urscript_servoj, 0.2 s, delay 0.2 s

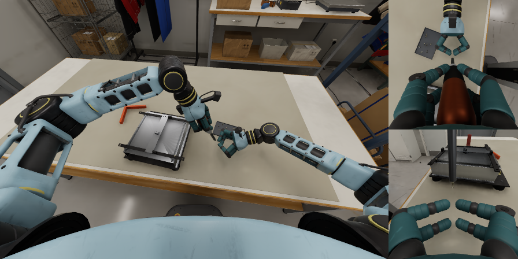R joints 31 59 -59 100 128 -49 -1, 410 -106 73, 0 90 -44, 100 0 0, 7, tips 19 -12 108, 19 11 107, -19 11 107, -19 -11 107. L joints 78 27 -74 108 89 -79 78, 409 -41 225, -2 -42 -91, -100 1 2, 11, tips 20 14 130, 19 -13 130, -19 -4 129, -19 5 130. Torso joints 678. Base. Head 0 55. Camera 126 -1 607, 57 0 -82, 0 -100 0
servoj([0.5366, 1.0304, -1.0352, 1.7438, 2.2356, -0.8576, -0.0088]) # right
rq_move(239) # right
set_thumb([0.019, -0.012, 0.108]) # right
set_index([0.019, 0.011, 0.107]) # right
set_middle([-0.019, 0.011, 0.107]) # right
set_ring([-0.019, -0.011, 0.107]) # right
servoj([1.3628, 0.4767, -1.2899, 1.8813, 1.5583, -1.3792, 1.3600]) # left
rq_move(230) # left
set_thumb([0.020, 0.014, 0.130]) # left
set_index([0.019, -0.013, 0.130]) # left
set_middle([-0.019, -0.004, 0.129]) # left
set_ring([-0.019, 0.005, 0.130]) # left
set_torso([0.678])
set_base([0.000, 0.000, 0.0000])
set_head([-0.0007, 0.9613])

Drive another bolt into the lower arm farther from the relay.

servoj([0.7567, 1.1134, -1.1604, 1.9076, 1.8399, -0.9088, 0.4433]) # right
rq_move(238) # right
set_thumb([0.019, -0.012, 0.109]) # right
set_index([0.019, 0.012, 0.109]) # right
set_middle([-0.019, 0.012, 0.109]) # right
set_ring([-0.019, -0.012, 0.109]) # right
servoj([1.4039, 0.6054, -1.2280, 1.9498, 1.6492, -1.4871, 1.3219]) # left
rq_move(255) # left
set_thumb([0.017, -0.002, 0.123]) # left
set_index([0.028, 0.012, 0.117]) # left
set_middle([-0.014, 0.029, 0.100]) # left
set_ring([-0.020, -0.025, 0.109]) # left
set_base([0.000, 0.000, -0.0002])
